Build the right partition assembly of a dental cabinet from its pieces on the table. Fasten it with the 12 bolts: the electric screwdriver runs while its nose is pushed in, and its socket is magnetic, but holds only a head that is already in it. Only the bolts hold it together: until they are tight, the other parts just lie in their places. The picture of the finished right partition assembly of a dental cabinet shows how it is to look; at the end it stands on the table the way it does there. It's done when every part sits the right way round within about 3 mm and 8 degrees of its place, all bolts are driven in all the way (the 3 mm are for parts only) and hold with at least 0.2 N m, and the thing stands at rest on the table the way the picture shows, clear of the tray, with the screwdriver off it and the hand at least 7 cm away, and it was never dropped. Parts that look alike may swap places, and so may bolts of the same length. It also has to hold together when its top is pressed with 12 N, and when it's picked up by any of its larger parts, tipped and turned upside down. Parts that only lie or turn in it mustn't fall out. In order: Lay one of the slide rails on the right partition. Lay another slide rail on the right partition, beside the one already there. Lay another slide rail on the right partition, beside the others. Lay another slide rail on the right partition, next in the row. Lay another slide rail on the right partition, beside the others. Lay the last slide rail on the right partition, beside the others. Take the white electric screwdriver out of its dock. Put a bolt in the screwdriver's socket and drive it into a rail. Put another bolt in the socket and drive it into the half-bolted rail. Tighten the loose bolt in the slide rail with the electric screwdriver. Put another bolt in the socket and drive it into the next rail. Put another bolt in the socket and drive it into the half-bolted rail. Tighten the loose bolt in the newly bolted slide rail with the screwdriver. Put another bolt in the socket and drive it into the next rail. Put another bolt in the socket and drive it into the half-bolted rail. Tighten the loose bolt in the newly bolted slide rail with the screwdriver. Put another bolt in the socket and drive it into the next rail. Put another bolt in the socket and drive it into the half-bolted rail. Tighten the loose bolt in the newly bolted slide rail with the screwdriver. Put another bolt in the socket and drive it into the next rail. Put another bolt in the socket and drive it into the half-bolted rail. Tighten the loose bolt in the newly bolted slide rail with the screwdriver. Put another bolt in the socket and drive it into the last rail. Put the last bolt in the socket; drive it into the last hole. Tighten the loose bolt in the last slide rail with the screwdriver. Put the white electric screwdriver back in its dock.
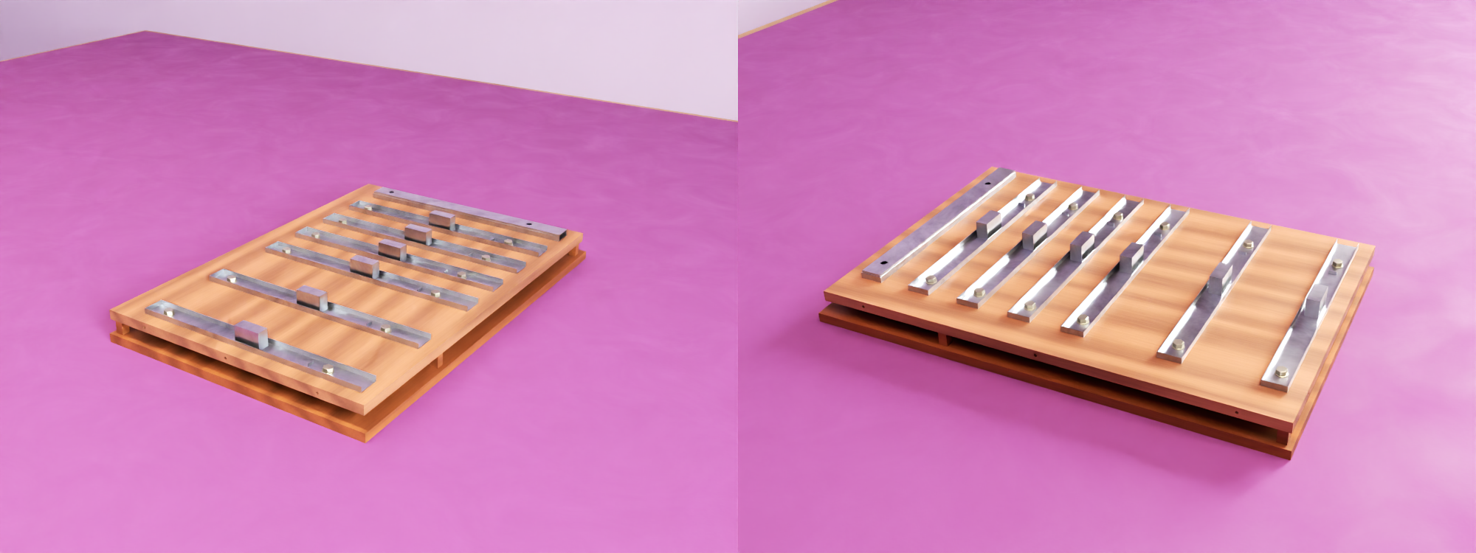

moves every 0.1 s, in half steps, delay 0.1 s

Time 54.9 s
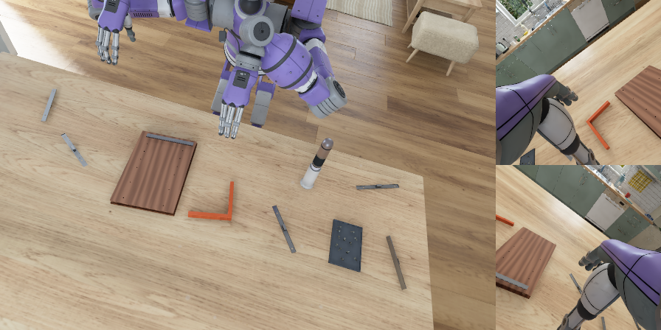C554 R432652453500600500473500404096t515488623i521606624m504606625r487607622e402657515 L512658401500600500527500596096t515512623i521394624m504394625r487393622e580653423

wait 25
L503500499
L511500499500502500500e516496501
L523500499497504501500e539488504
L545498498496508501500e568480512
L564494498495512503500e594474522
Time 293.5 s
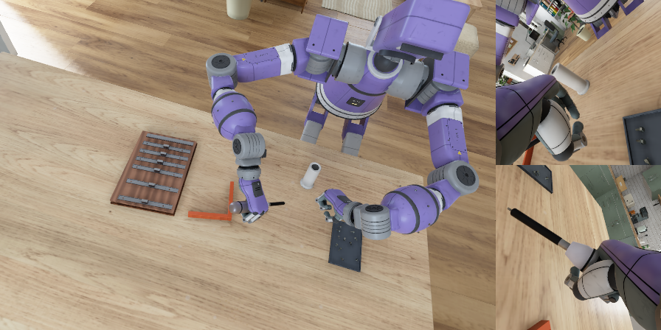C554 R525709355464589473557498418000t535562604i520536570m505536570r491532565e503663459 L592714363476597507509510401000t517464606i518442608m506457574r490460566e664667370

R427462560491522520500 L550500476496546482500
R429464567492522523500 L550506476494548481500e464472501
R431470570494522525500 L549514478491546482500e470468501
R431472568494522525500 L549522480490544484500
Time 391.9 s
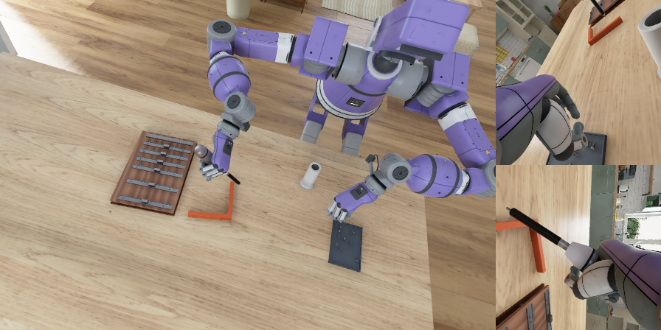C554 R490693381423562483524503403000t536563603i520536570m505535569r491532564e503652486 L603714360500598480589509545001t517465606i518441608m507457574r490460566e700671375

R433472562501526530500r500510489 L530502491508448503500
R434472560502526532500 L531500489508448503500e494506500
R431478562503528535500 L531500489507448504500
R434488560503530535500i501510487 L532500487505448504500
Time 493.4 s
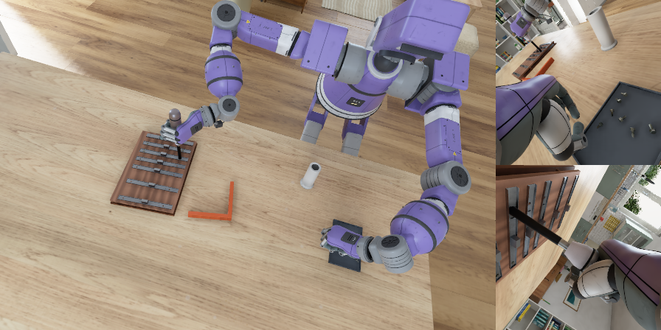C554 R459690413403512520482510402000t536564602i520536570m506536569r491532564e505644493 L595722339496600503576506435001t517465607i518441608m506457574r490460566e664671371

R500502500
R502498501
R503494499m500507488
R503488499
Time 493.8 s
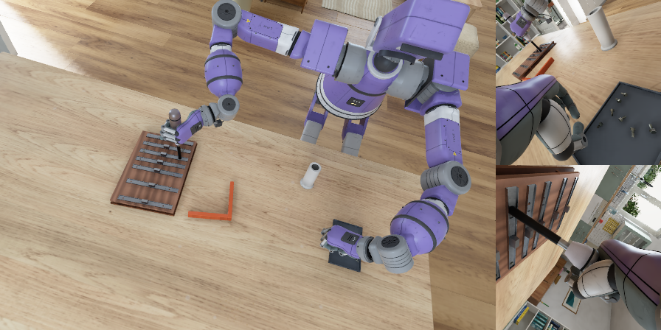C554 R459690413402512519482510402000t536564602i520537570m506536569r491532564e505644493 L595722339496600504576506435001t517465607i518441608m506457574r490460566e664671371

R503484499i501509486
R500486500
hold
R500498500r500510491
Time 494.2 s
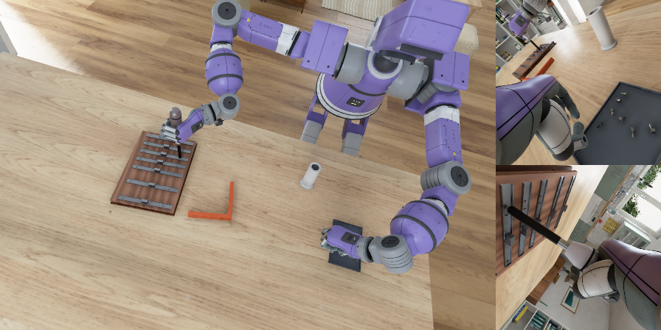C554 R460688413402511519482510402000t536564602i520536570m506535569r491532564e505643493 L595722339496600503576506435001t517465607i518441608m506457574r490460566e664671371

hold
hold
hold
hold
Rr499510491
hold
hold
hold
Rm500508489
hold
hold
hold
hold
Ri502509486
hold
hold
hold
Rr498510491
hold
hold
hold
hold
Rr499510491
hold
hold
hold
hold
Rr500510491
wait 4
R500496500 L500494500
R499492502 L502484501
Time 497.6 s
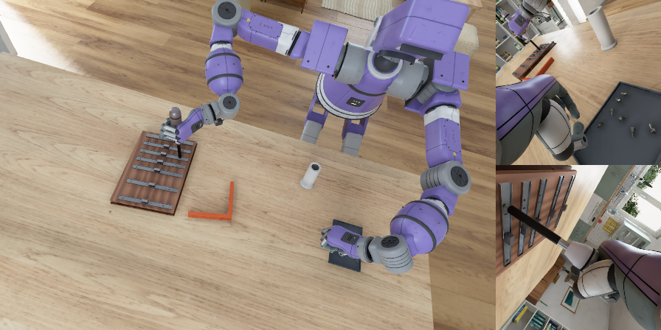C554 R460688413402511519482510402000t536564602i520536570m505536569r491532564e505643493 L595722339496600504576506435001t517465607i518441608m506457574r490460566e664671371

R499482502i501509486 L502464501
R501472503 L502446501
R500468500r499510491 L500438500
R500470500 L499438502
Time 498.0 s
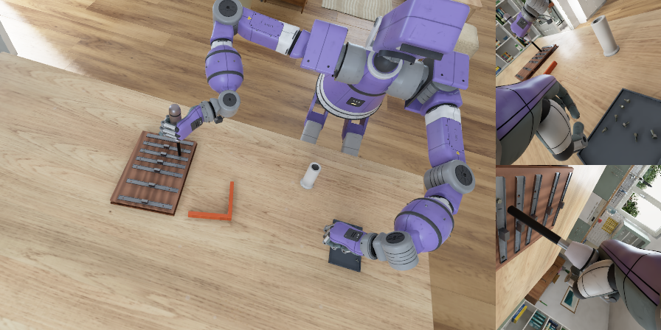C554 R460684413402511519482510402000t536564602i520536570m505536569r491532564e506641495 L595714339496600503576505435001t517465607i518441608m506457574r490460566e666667369

R500476500 L499452502
R500484500 L502476501
L501490498
hold
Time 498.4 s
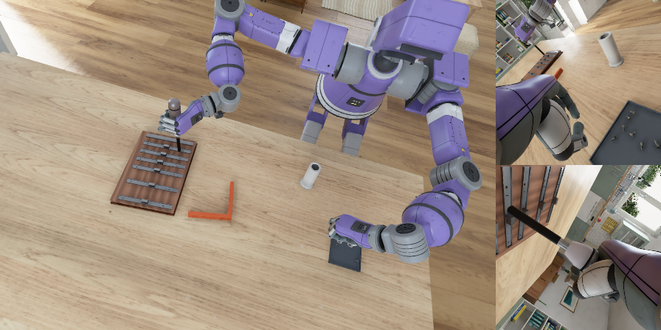C554 R459679413402511519482510402000t536564602i520536570m505536569r491532564e507640496 L595705340496600503576505435001t517465607i518441608m506457574r490460566e666664369

hold
hold
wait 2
Rr498510491 B498496500
B494489500
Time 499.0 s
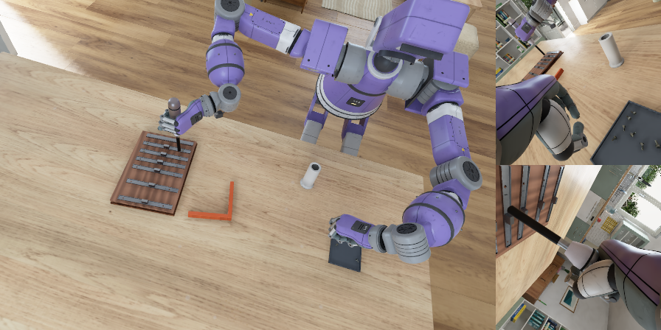C554 R459679413402511519482510402000t536564602i520536570m505536569r491532564e506640496 L595705340496600504576506435001t517465607i518441608m506457574r490460566e665664369

B490482500
R497500503 B486475501
L499498502 B483470501
Rr499510491 B482468501
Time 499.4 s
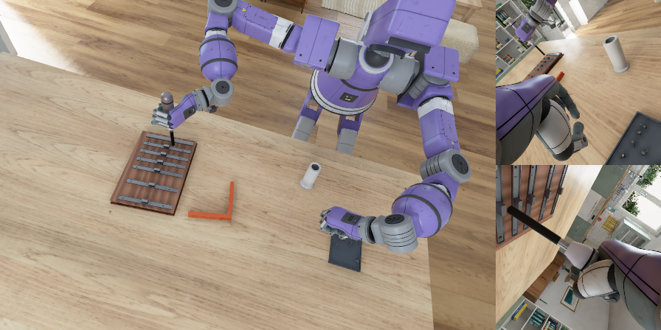C554 R451679421402511519482510402000t536564602i520536570m505536569r490532564e498640504 L587705348496600504576506435001t517465607i518441608m506457574r490460566e657664377

B482469500
B484471500
Rr500510491 B486475500
B490482501
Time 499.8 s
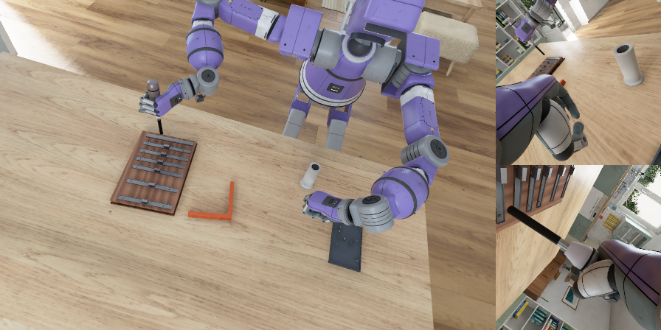C554 R441679431402511518483510402000t536564602i520536570m505536569r491532564e488640514 L576705358496600503576505435001t517465607i518441608m506457574r490460566e647664387

B494489501
hold
hold
hold
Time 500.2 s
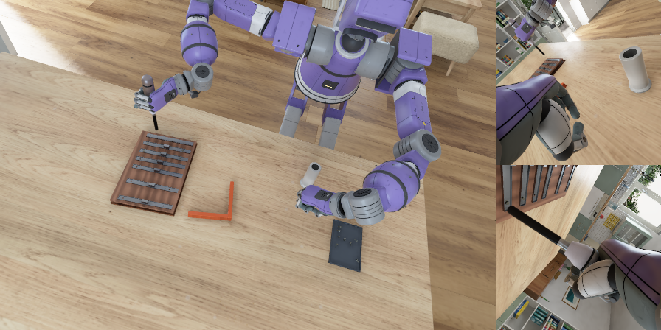C554 R439679433402511518483510402000t536564602i520536570m505536569r491532564e485640516 L575705360496600503576505435001t517465607i518441608m506457574r490460566e645664390

hold
hold
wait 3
Ri502509487
hold
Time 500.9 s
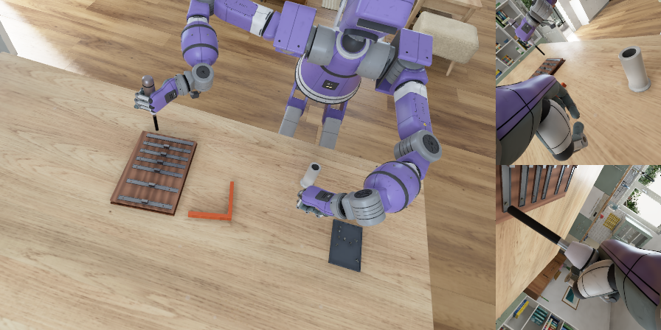C554 R439679433402511518483510402000t536564602i520536570m505536569r491532564e485640516 L575705360496600503576506435001t517465607i518441608m506457574r490460566e645664390

hold
Rr499510491
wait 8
Rr498510491
hold
hold
hold
hold
Rr499510491
hold
Ri501509486
hold
Rm500507488
Rr500510491
hold
hold
hold
hold
L502500501500496500500
L504502499500490500500
L509504499500480500500
L513504498500468500500
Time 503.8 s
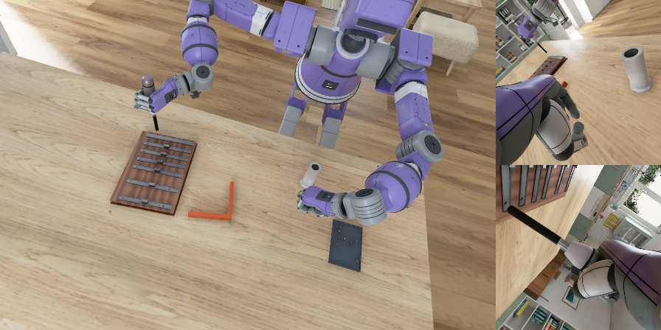C554 R439679433402511518483510402000t536564602i520536570m505536569r491532564e485640516 L575705360496600503581505441001t517465607i518441608m506457574r490460566e649665390

L516504497500456500500
L518508496500448500500
Rr499510491 L520508496499446502500
L522508497501446503500e570502511
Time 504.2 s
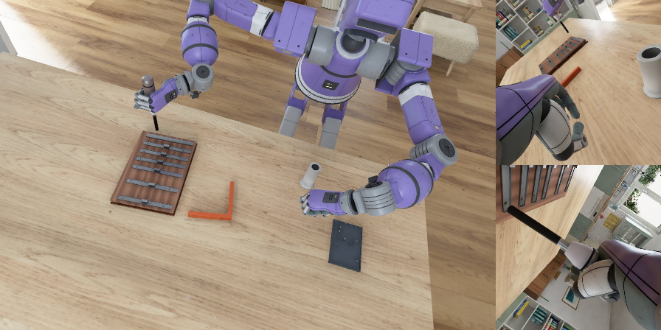C554 R439679433402511518483510402000t536564602i520536570m505536569r491532564e485640516 L580707359495600501597505478001t517465607i518441608m506457574r490460566e663668391

L522508497502444501500
L521508494500442500500
L520508496499444502500
Rm500508489 L520508496499444502500
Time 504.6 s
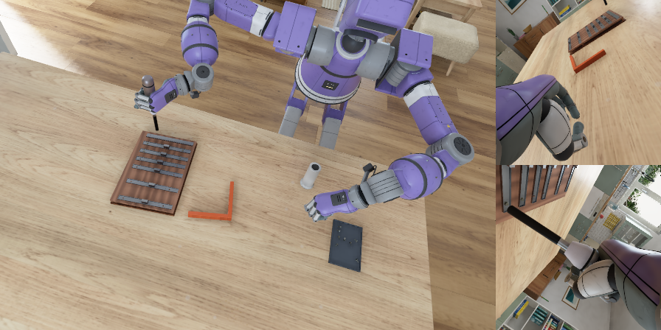C554 R439679433402511518483510402000t536564602i520536570m505536569r491532564e485640516 L584709358495600499598505520001t517465607i518441608m506457574r490460566e676667394

L520508496500444500500
L520508496502444501500
L520508496502444501500e519496506
L522510497500442500500
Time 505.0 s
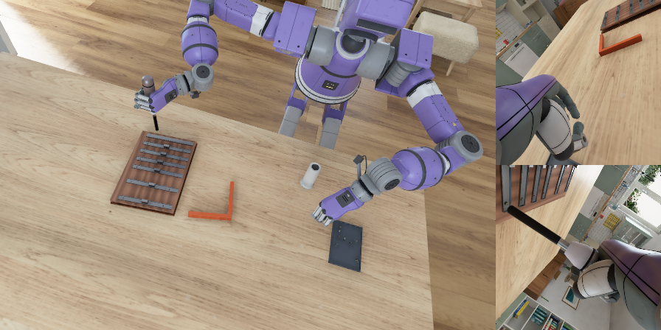C554 R439679433402511518483510402000t536564602i520536570m505536569r491532564e485640516 L589711357496600497581505558001t517465607i518441608m506457574r490460566e682666396

L520508496500442500500
L520508496500442500500
L518506496500444500500
Ri502509487 L520510496500444500500
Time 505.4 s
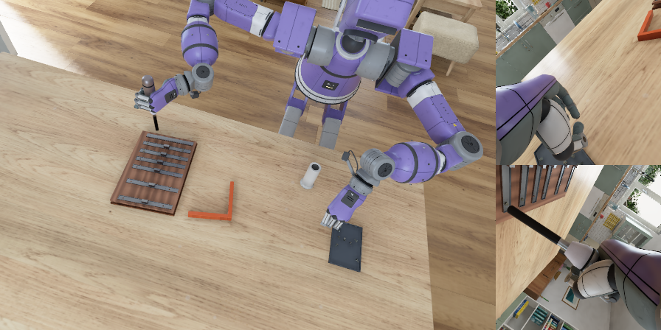C554 R439679433402511518483510402000t536564602i520536570m505536569r491532564e485640516 L593713356497600496550505587001t517465607i518441608m506457574r490460566e681669396

L518508496500446500500e478506495
L518506496501444498500
L518506496501442498500
Rr498510491 L518508497501446498500
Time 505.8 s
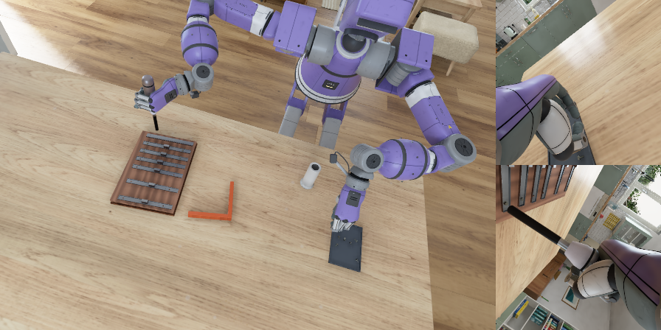C554 R439679433402511518483510402000t536564602i520536570m505536569r491532564e485640516 L597714355499600495516505599001t517465607i518441608m506457574r490460566e676671395

L520504496500444500500
L521500494500444500500e465504491
L519500494501444498500
Rr499510491 L518500496501446498500
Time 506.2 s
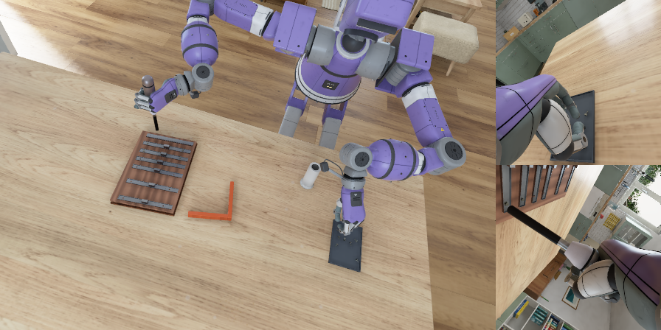C554 R439679433402511518483510402000t536564602i520536570m505536569r490532564e485640516 L601714354501600495475505597001t517465607i518441608m506457574r490460566e669673393

L518500497501444498500e460502493
L518502497501444498500e463486490
L518500496500444500500e466472487
L518500496500444500500e469456486
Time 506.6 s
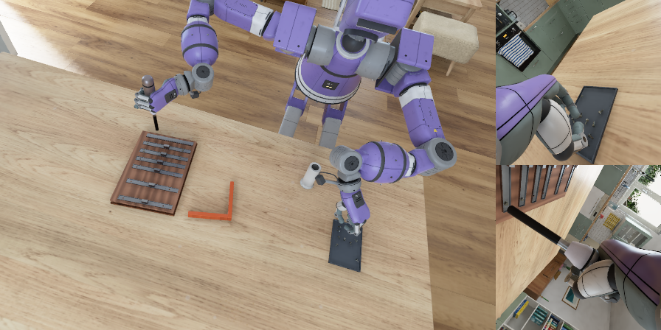C554 R439679433402511518483510402000t536564602i520536570m505536569r490532564e485640516 L605714353503600496437505578001t517465607i518441608m506457574r490460566e661670391

L520502496500444500500e468446487
Rr500510491 L523506495501444498500e470448490
Ri501509486 L521512494500444500500e469462492
L518514496500444500500e468476496
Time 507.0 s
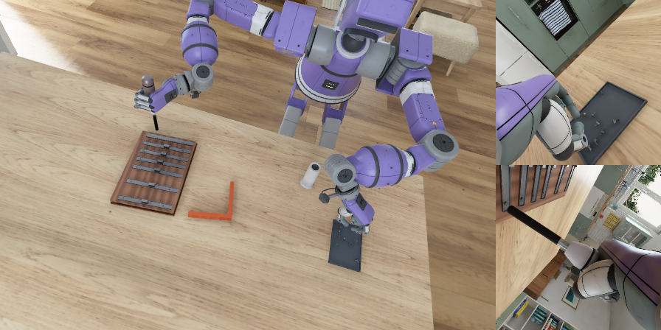C554 R439680433402511518483510402000t536564602i520536570m505536569r491532564e485640516 L610716352505600498411505545001t517465607i518441608m506457574r490460566e655660389

L518516496500446500500e471488499
L518522496500446500500e471494499
L518524497500452500500e475496500
L516518497500460500500e479490499
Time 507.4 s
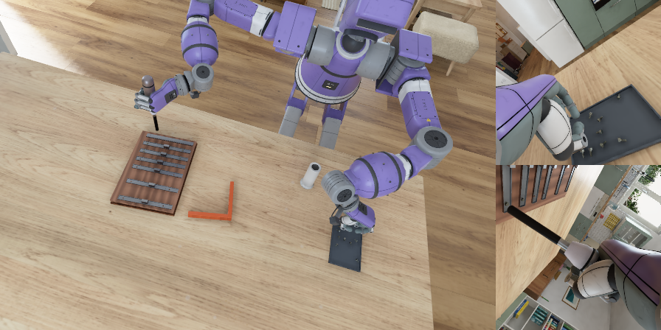C554 R439679433402511518483510402000t536564602i520536570m505536569r491532564e485640516 L614720352505600500400505507001t517465607i518441608m506457574r490460566e649659389

L511512497500474500500
Rr499510491 L507508498500486500500e492496499
Rm500507488 L503504499500494500500
hold
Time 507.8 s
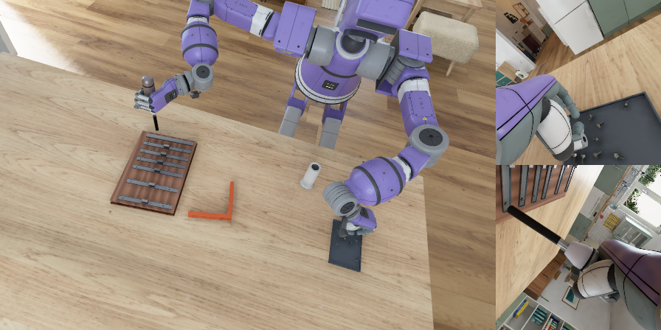C554 R439679433402511518483510402000t536564602i520536570m505536569r491532564e485640516 L615722351505600500400505494001t517465607i518441608m506457574r490460566e647657389

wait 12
Ri502509487
hold
hold
hold
Rm500508489
Rr498510491
hold
hold
Rr499510491
hold
hold
hold
hold
hold
Ri501509486
L501502498500502500500
L500504494501504498500e491492501
Rr500510491 L499506491501506498500
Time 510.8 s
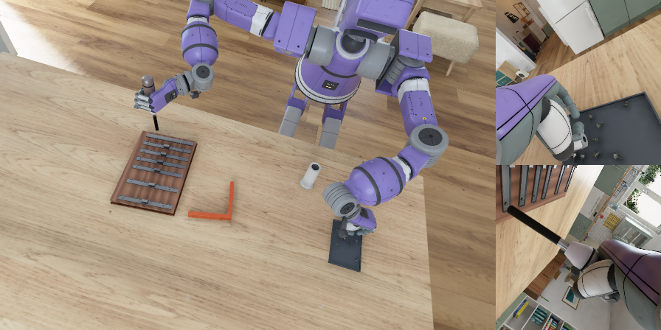C554 R439679433402511518483510402000t536564602i520536570m505536569r490532564e485640516 L615723351506600501400506495001t517465607i518441608m506457574r490460566e646657389

L497504489501506498500e487490500
L499506491501506498500
L497504491500506500500
L497504491498506499500
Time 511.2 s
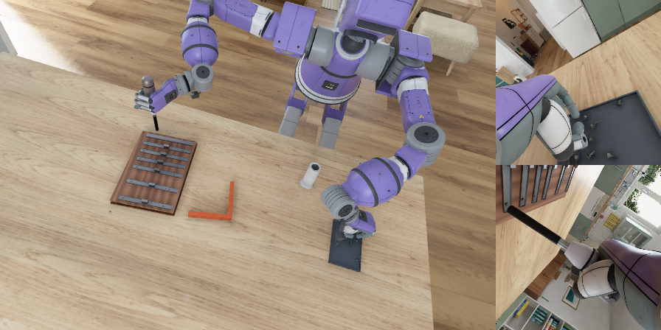C554 R439679433402511518483510402000t536564602i520536570m505536569r491532564e485640516 L615724349507600501400507499001t517465607i518441608m506457574r490460566e644656389

L499506491499506497500
Rm501507488 L499506491501506498500
Rr499510491 L497506491501506498500
L496506492501506498500
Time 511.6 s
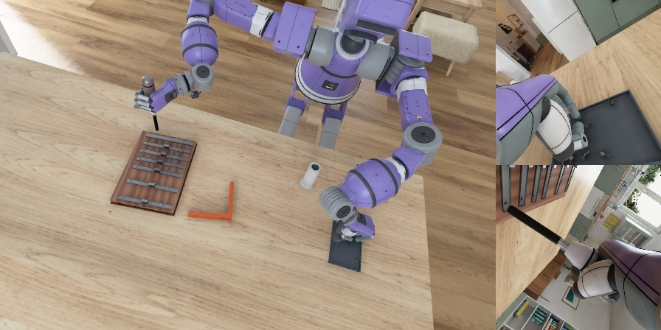C554 R439679433402511518483510402000t536564602i520536570m506536569r491532564e485640516 L614725346508600500400508504001t517465607i518441608m506457574r490460566e642657389

L496506492498508499500
L499506491498508499500
L501506492501506498500
L500506494
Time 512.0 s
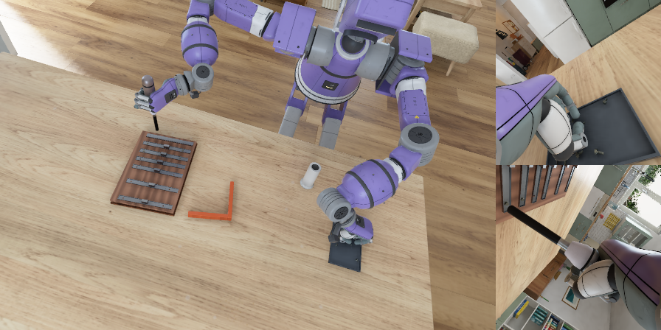C554 R439679433402511518483510402000t536564602i520536570m506536569r491532564e485640516 L614726345510600500401510509001t517465607i518441608m506457574r490460566e641657389

L499506497
Rm500507489 L500504500
L500504500
L500504500
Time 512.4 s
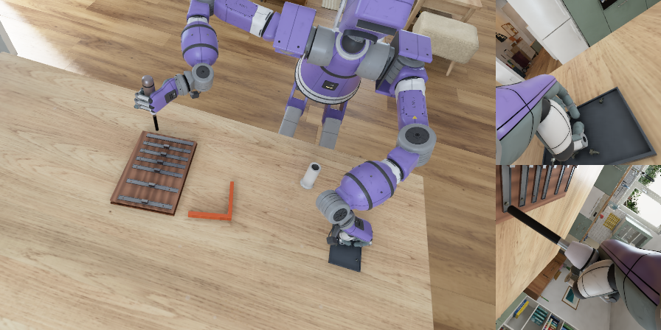C554 R439679433402511518483510402000t536564602i520536570m506536569r491532564e485640516 L614727344510600500401510510001t517465607i518441608m506457574r490460566e640658389

L500504500
L500504500
L500506500
hold
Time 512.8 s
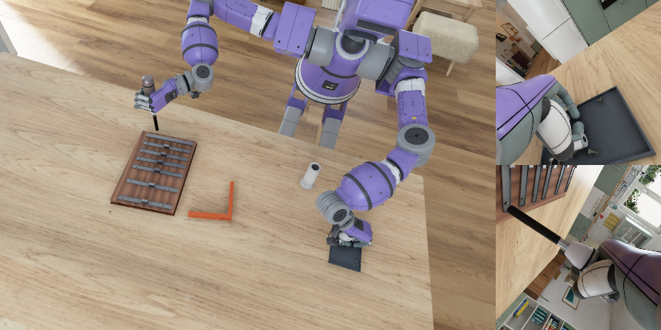C554 R439679433402511518483510402000t536564602i520536570m506536569r491532564e485640516 L614728344510600500401510510000t517464606i518441608m506457574r490460566e640659390

Ri502509487m499508489 L500500500
hold
Rr498510491 L502500501
hold
hold
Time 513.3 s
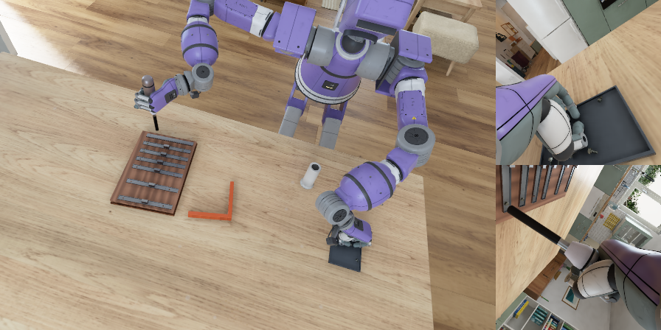C554 R439679433402511518483510402000t536564602i520536570m505536569r490532564e485640516 L614728344510600500401510510000t518465607i518441608m506457574r490460566e640659390

Rr499510491
Rm500507489 Lt500501501
hold
Lt500501500
L500502500t500499500i500503500
Rm501507489 Lt500496500i500505500
Li500505500
Li501506499
Rr500510491 Lt500497500
